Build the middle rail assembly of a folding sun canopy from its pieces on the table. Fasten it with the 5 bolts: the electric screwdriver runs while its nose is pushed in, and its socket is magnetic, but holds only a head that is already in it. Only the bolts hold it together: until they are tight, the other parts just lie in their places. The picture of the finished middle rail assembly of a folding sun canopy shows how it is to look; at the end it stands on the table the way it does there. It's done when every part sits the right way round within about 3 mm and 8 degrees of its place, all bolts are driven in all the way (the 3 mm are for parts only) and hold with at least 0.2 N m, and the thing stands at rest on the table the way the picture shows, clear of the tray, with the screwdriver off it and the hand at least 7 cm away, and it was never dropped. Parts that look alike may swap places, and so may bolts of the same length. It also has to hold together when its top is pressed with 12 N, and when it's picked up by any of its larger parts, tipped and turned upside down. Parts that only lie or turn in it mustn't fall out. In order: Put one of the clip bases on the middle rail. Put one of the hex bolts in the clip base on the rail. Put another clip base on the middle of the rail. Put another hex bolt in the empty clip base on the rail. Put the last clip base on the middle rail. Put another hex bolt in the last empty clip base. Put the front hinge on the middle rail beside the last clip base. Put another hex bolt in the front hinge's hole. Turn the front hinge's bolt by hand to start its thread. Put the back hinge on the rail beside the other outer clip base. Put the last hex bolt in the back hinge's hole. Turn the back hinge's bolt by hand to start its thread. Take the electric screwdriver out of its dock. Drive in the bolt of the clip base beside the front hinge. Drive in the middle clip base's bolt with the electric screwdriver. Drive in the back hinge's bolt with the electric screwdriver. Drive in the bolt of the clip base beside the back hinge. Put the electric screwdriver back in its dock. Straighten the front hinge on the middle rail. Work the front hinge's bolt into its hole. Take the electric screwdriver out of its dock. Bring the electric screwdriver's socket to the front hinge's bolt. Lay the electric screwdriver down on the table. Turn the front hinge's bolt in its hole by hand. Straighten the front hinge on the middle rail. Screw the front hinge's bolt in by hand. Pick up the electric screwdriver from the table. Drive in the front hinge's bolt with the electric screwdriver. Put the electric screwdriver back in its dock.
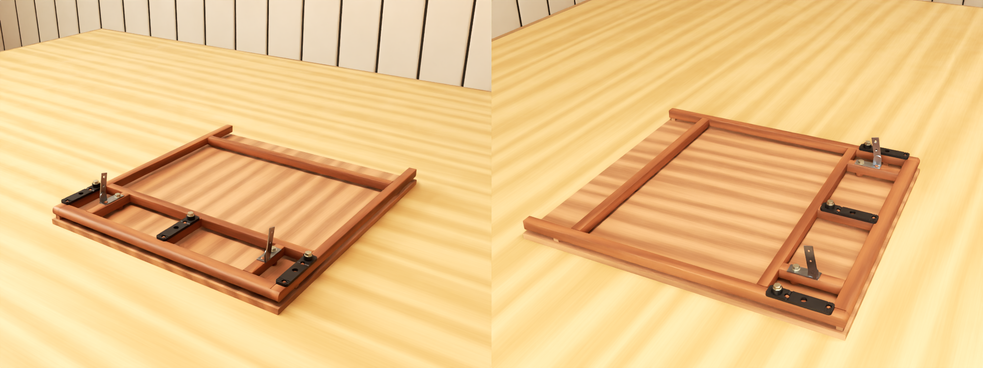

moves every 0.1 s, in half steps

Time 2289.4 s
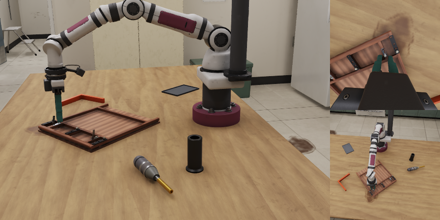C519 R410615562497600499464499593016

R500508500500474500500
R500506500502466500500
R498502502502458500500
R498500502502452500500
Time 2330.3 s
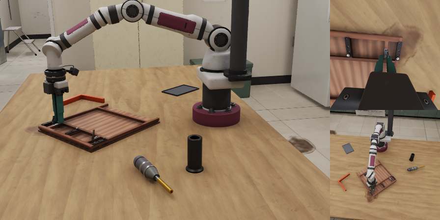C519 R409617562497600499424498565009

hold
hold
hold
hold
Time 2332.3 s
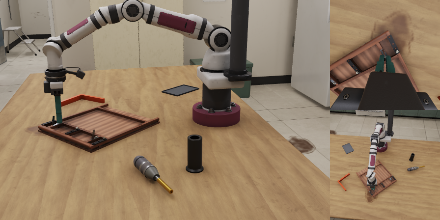C519 R410617562497600499478500598005

R500504498498548500500
R500504498498550498500
R500504498498550498500
R500504498498540500500
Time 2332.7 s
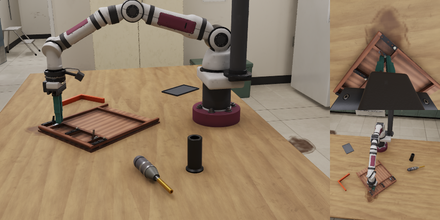C519 R409617561497600500513501599005

hold
R500504498500506500500
hold
hold
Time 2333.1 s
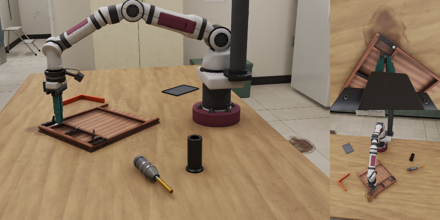C519 R409617561497600500518501598005

R500504500500500500509
hold
hold
R500502500500500500509
R500504500500500500514
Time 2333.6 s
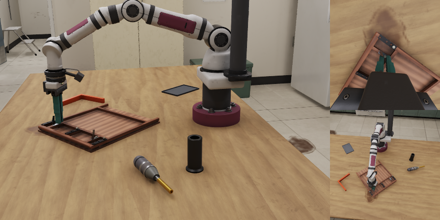C519 R409617561497600500518501598006

R500504500500500500507
R500500500500500500497
hold
hold
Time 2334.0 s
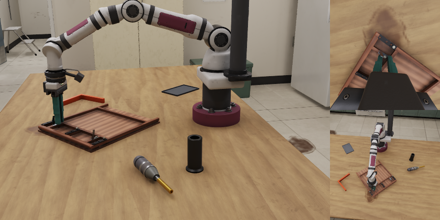C519 R410617561497600500518501598017

R500500500500500500497
hold
hold
R500498500500498500496
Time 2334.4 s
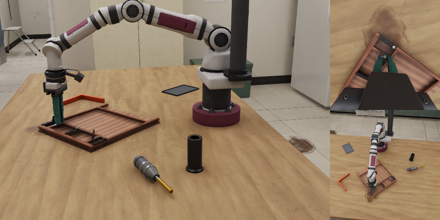C519 R410617561497600500518501598012

R500498500500472500500
R500500500502436500500
R500500502502412500500
R499500504502404500500
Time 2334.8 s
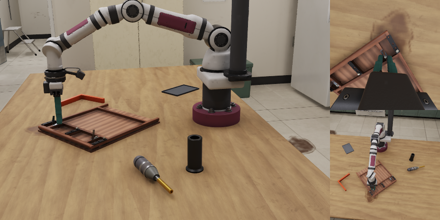C519 R410617562497600499472500596012

R499500504502404500500
R500500502503404503500
R500500502502430502500
R500498502500468500500
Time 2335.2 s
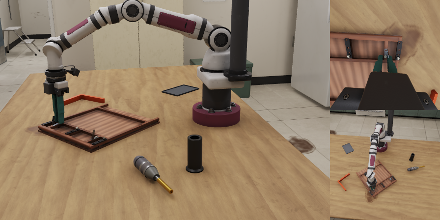C519 R409617562497600499425498566012

hold
R500500500
hold
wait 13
R500500500500500500497
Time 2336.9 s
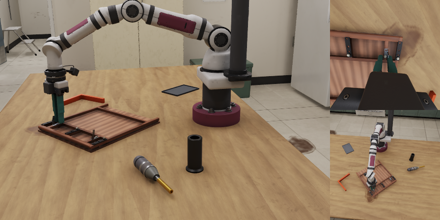C519 R409617562497600499424498565012

hold
R500500500500500500497
hold
hold
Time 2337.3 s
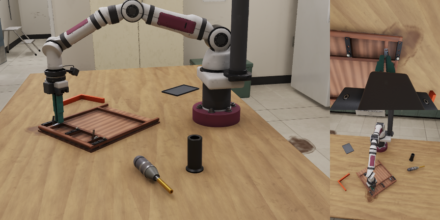C519 R409617562497600499424498565005

hold
hold
R500500500500500500509
hold
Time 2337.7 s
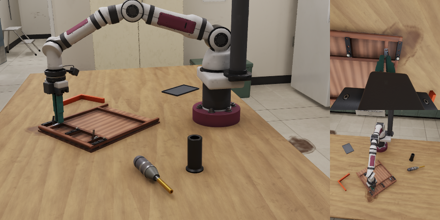C519 R409617562497600499424498565006

hold
hold
hold
hold
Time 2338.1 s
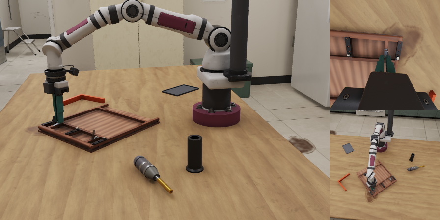C519 R409617562497600499424498565006

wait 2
R500500500500500500506
R500502500
R500504500
R500506500
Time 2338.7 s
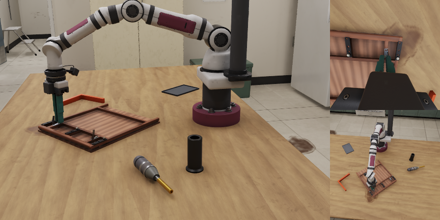C519 R409617562497600499424498565005

R500506500500504500500
R502504498500522500500
R502504498500538500500
R502504498498546500500
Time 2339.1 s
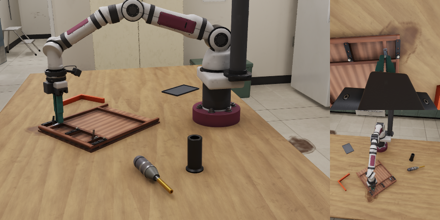C519 R410617562496600500437498578005

R502504498498548498500
R502504498498550498500
R502504498498550498500
R502504498498548500500
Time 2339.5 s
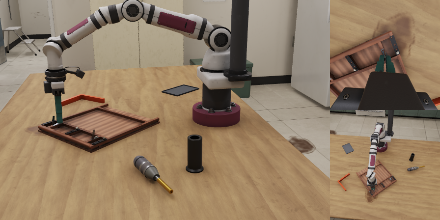C519 R410617562497600499468499595005

R503504497498548498500
R501504496498548498500
R501504496498550498500
R500506498498550500500
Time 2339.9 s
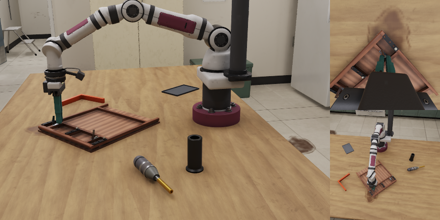C519 R410617561497600500502500600005

R500504498498544500500
R500504498498528500500
hold
hold
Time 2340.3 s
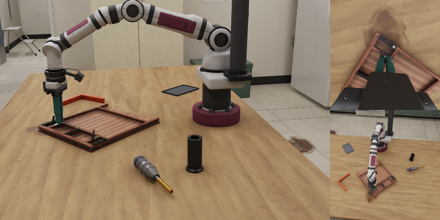C519 R410617561497600500519501598005

hold
hold
R502504498500500500509
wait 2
R500504498498500498509
